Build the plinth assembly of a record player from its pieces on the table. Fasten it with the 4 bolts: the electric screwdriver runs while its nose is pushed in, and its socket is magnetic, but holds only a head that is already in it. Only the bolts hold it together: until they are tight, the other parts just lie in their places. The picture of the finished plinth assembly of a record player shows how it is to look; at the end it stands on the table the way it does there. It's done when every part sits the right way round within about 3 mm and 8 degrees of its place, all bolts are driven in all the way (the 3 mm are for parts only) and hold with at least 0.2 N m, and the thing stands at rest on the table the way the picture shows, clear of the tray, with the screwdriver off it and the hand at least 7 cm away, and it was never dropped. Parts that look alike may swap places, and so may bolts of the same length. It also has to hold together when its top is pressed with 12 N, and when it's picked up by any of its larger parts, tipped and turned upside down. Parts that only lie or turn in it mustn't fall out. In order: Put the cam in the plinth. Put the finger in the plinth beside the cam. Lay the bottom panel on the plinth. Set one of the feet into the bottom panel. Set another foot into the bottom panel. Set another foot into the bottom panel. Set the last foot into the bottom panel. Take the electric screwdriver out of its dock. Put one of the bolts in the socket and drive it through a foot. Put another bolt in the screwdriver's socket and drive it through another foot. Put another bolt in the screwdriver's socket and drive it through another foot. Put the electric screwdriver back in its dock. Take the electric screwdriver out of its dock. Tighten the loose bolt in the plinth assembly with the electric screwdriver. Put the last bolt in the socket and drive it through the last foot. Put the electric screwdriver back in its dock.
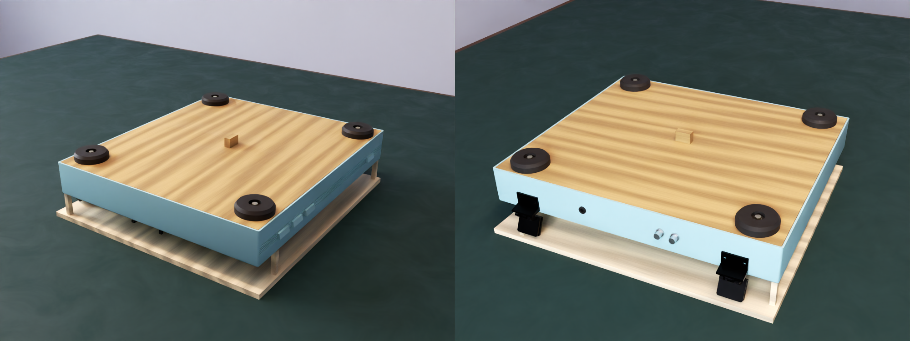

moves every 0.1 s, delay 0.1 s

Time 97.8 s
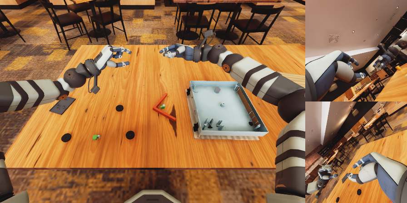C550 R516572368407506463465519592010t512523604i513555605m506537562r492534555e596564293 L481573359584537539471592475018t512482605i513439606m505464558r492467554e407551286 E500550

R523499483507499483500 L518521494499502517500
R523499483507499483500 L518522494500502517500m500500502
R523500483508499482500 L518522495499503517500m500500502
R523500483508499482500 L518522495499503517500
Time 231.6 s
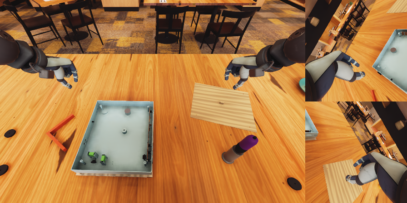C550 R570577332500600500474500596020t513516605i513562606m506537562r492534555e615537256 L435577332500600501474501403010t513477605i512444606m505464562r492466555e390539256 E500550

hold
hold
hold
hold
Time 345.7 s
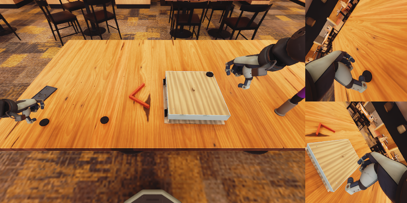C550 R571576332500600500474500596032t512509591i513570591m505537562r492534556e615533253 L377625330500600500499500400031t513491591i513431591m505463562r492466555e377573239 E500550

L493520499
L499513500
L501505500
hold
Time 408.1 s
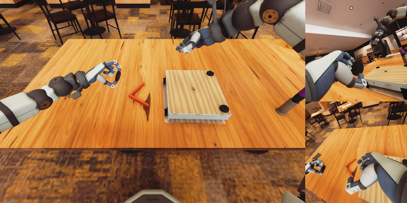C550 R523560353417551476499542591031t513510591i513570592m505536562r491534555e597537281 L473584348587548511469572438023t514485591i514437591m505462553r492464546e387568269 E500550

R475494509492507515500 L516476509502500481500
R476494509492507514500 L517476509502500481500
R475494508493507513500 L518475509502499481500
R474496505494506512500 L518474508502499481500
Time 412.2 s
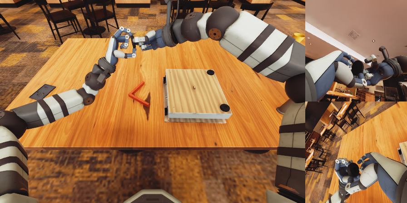C550 R486556357402515484495556583031t513510591i513570592m505536562r491534555e584546293 L489555358598484515521579443023t514485591i514437591m505462553r492464546e405580289 E500550

R498499499
hold
Rt500503500i500497500
Rt501506500i501493500
Rt501509500i501490500
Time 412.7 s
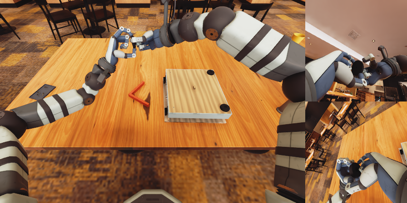C550 R485556357402515484495556583030t512510591i513569592m505536562r491534555e583545294 L489555358598484515521579443023t514485591i514437591m505462553r492464546e405580289 E500550

Rt501505500i501495500
Rt500499499i500499499
Rt500501499i500497499m500500499r500500499
Rt500503499i500495498m500500497r500500497
hold
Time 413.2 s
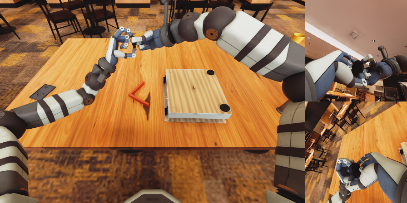C550 R485556357402515484495556583024t513514591i513564592m505536562r491534555e583545294 L489555358598484515521579443023t514485591i514437591m505462553r492464546e405580289 E500550

Rt501505499i501494498m500500497
Rm500500497r500500498
Rr500500498 Lt499496499
Ri501495499m500500497r500500498
Rt500504499r500500498
Rm500500498r500501498 Li501505499
Rm500500498r500501498
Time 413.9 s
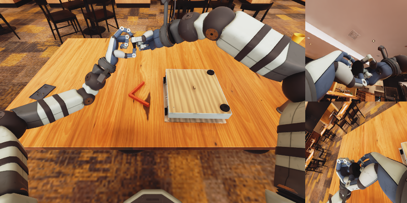C550 R485556357402515484495556583022t513515590i514563591m505536556r491534550e583545294 L489555358598484515521579443023t514485591i513437591m505462553r492464546e405580289 E500550

Rr500501498
Rm500501498r500501498
hold
hold
hold
hold
hold
hold
hold
hold
Lt500496499
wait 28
Lt501496499
hold
hold
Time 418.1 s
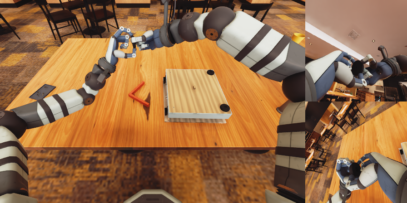C550 R485556357402515484495556583023t513515590i514563591m505537553r491536547e583545294 L489555358598484515521579443023t514485591i514437591m505462553r492464546e405580289 E500550

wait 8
Lt500496499
hold
hold
Lt500498500i500502500
Lt500501500i500500501
Li500499500
Lt500501500
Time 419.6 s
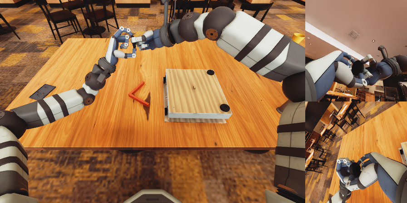C550 R485556357402515484495556583023t513515590i514563591m505537553r491536547e583545294 L489555358598484515521579443024t514486591i514436592m505462553r492464546e405580289 E500550

Lt500501500i500499499
Lt500502500i500498500
Lt498505500i499495499m500500501r500500501
Lt498504500i499496500m500501504r500501504
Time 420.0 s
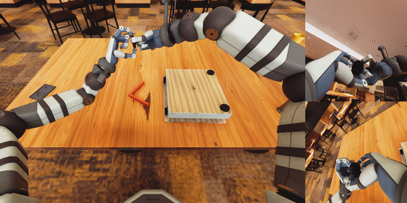C550 R485556357402515484495556583023t513515590i514563591m505537553r491536547e583545294 L489555358598484515521579443027t514487591i514434592m505462553r492464546e405580289 E500550

Lt499503500m500502506r500502506
Lm500501506r500502506
L496500498m500500505r500501505
R501500498 L488501497m500500504
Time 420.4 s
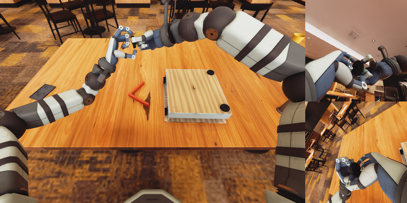C550 R485556357402515484495556583023t513515590i514563591m505537553r491536547e583545294 L489555358598484515521579443031t513491591i513431592m505464559r492466553e405580289 E500550

R504500499501499500500 L477503494499499502500m500500503r500500502
R510501499502499498500 L468505492498499505500
R515506497503498494500 L469504490497498509500
R516512493505496490500 L476503489495497513500
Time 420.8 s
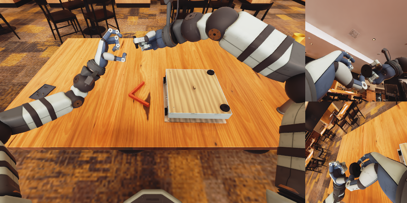C550 R488556357403518483496554584023t513515590i514563591m505537553r491536547e584545293 L478557356598489516518579442031t513491591i513431592m505464562r492466555e399578283 E500550

R516517492507494487500 L482503489493496516500
R516520492508493485500 L485503489492496517500
R516521491508493484500 L485503489492496518500
R517521490508494484500 L485503489493496518500
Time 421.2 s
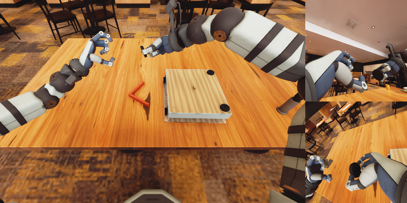C550 R494565354410538478498546589023t513515590i514563591m505537553r491536547e587542291 L470560352597513522504575434031t513491591i513431592m505464562r492466555e388571271 E500550

R517520489509494485500 L485503489493496518500
R517520490509494485500 L485502489492496518500
R517520490508493484500 L486502489492496518500
R517521489508493484500 L486502490492496518500
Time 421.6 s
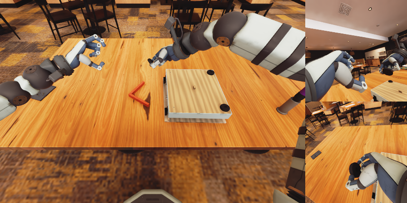C550 R502575350423560477499535594023t513515590i514563591m505537553r491536547e589539288 L463562348588540524490567426031t513491591i513431592m505464562r492466555e383565259 E500550

R516522489508494484500i500494498 L486503490493496518500
R516522490508494484500e500496497 L487503489493496518500
R515521491508493484500 L487503490492496517500
R515521491508493485500 L486503491492495517500
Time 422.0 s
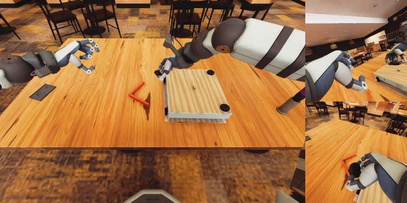C550 R509585346442578478497524597023t513515590i514563591m505537553r491536547e589536285 L457564344574563524479555419031t513491591i513431592m505464562r492466555e381562253 E500550

R515521490508494485500 L486504491492495518500
R516521490508494484500 L487504490492496518500
R516521490508494484500 L487503491492496518500
R516521490509493484500 L487504491492496518500e507483507
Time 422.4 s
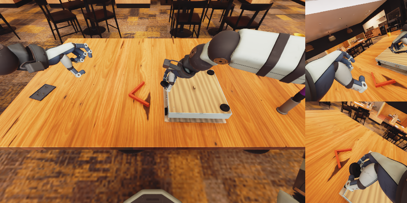C550 R516594343463592484492514599023t513515590i514563591m505537553r491536547e589533284 L450567340554582519473539412031t513491591i513431592m505464562r492466555e382556252 E500550

R516522489508493484500 L488505491493496518500
R515523488508494485500 L488505491493496518500
R514522489508494486500 L487504491492496518500
R514521490507494487500 L488505490492496518500
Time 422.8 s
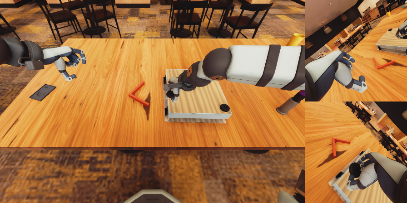C550 R523605339486599493484505599023t513515590i514563591m505537553r491536547e588531283 L444570337530594512471522407031t513491591i513431592m505464562r492466555e385549254 E500550

R511520492505496489500 L488505491493496517500
R507521494504498493500e495507508 L489505491493496516500
R503520497502499497500 L491504493494497513500
R502518498 L495502495496498509500
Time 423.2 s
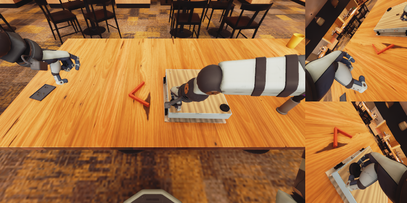C550 R527613337500600500479500598023t513515590i514563591m505537553r491536547e586532284 L437572333507600503473505404031t513491591i513431592m505464562r492466555e390540256 E500550

R501512499 L497500497498499505500
hold
hold
hold
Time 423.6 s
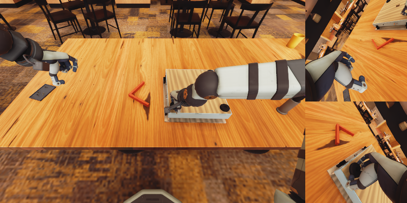C550 R527618337500600500479500598023t513515590i514563591m505537553r491536547e586534286 L436573332501600500474500403031t513491591i513431592m505464562r492466555e392537257 E500550

R500500499
hold
hold
L501499499
hold
hold
R501499499
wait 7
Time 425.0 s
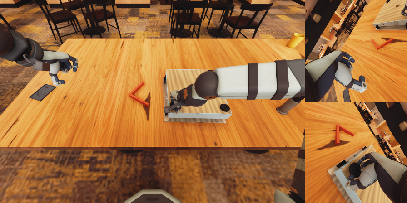C550 R527618337500600500479500598023t513515590i514563591m505537553r491536547e586535286 L436573332501600500474500403031t513491591i513431592m505464562r492466555e392537257 E500550

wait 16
Rt499504500
Ri501494499
hold
Rt500504499
hold
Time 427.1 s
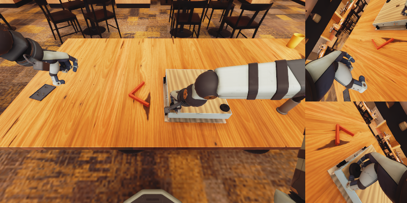C550 R527618337500600500479500598023t512515591i514563591m505537553r491536547e586535286 L436573332501600500474500403031t513491591i513431592m505464562r492466555e392537257 E500550

hold
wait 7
Rt501505499
hold
hold
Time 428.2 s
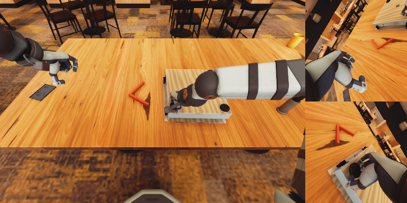C550 R527618337500600500479500598023t513515591i514563591m505537553r491536547e586535286 L436573332501600500474500403031t513491591i513431592m505464562r492466555e392537257 E500550

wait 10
R500501500
R500503501500500499500
R500504502
R500504502
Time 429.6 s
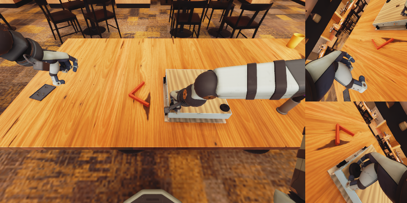C550 R527618337500600500479500598023t513515591i514563591m505537553r491536547e585535287 L436573332501600500474500403031t513491591i513431592m505464562r492466555e392537257 E500550

R500502501501500500500
hold
hold
hold
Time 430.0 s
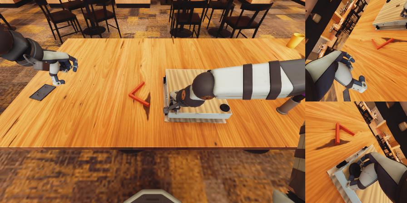C550 R527620338501600500479500598023t513515591i514563591m505537553r491536547e584535288 L436573332501600500474500403031t513491591i513431592m505464562r492466555e392537257 E500550

R501499499
hold
Ri500495499
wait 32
R501501499
R501504499499500501500
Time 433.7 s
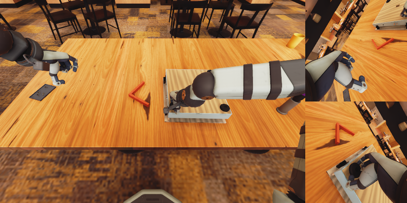C550 R527620338501600501479500598023t513515591i513563592m505537553r491536547e584535288 L436573332501600500474500403031t513491591i513431592m505464562r492466555e392537257 E500550

R501505499
hold
Rt501504499i501495499
hold
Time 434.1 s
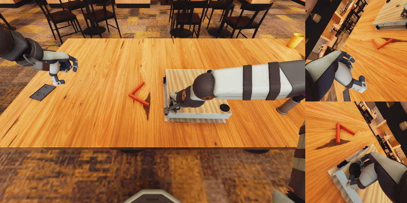C550 R527621338500600500479500598020t513517590i514560591m505537553r491536547e585536288 L436573332501600500474500403031t513491591i513431592m505464562r492466555e392537257 E500550

hold
Rt500504499
Rt500502500i500498500
Rt500499500i499500500
Ri500501500
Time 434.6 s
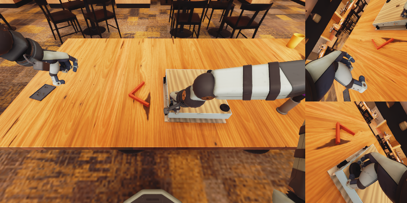C550 R527621338500600500479500598019t514517590i514560591m505537553r491536547e585536288 L436573332501600500474500403031t513491591i513431592m505464562r492466555e392537257 E500550

Rt500498500
Ri500501500
Rt500498500i500502500
Rt499494500i499507500m500500501r500500501
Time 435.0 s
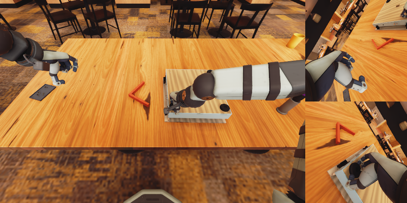C550 R527621338500600500479500598021t514516590i514561590m505537553r491536547e585536288 L436573332501600500474500403031t513491591i513431592m505464562r492466555e392537257 E500550

Rt498491501i498510501m500499505r500499504
Rt496491501i498511501m500498506r500498505
Rt499493501i499505501m500499506r500498506
Rt500495500m500500505
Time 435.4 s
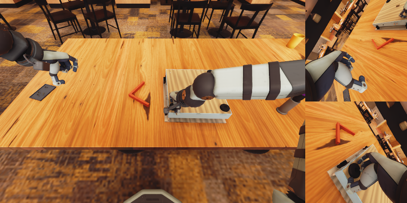C550 R527620338500600500479500598032t511508591i513571591m505536558r491534551e585536288 L436573332501600500474500403031t513491591i513431592m505464562r492466555e392537257 E500550

Ri500499500r500500503
R502497499t501498500i500498500
R502489499m500501501
R505480499t501502499
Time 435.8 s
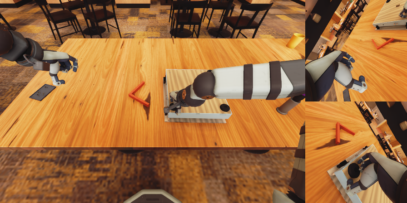C550 R527620338500600499479501598035t512505591i513570591m505536562r491534555e585536288 L436573332501600500474500403031t513491591i513431592m505464562r492466555e392537257 E500550

R512474497t501504499r500500501
R521470495500499500500
R529467494
R535466494500499500500e532497472
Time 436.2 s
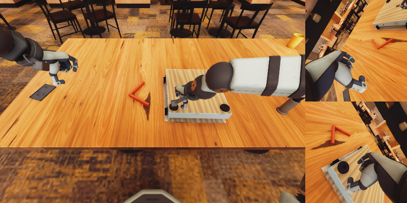C550 R533609337500600499478501598032t513509591i513570591m505537562r491534556e590532281 L436573332501600500474500403031t513491591i513431592m505464562r492466555e392537257 E500550

R536465494500498500500
R537465494
R537465494500499500500
R538464495500499500500
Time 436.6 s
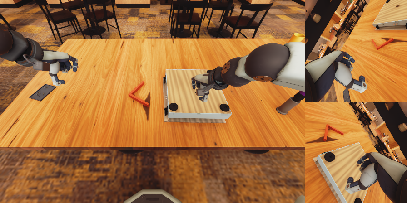C550 R548594335500600500477500597031t513510591i513570591m505537562r491534556e603531269 L436573332501600500474500403031t513491591i513431592m505464562r492466555e392537257 E500550

R537464495
R535466495500499500500
R532469495
R527475496500499499500
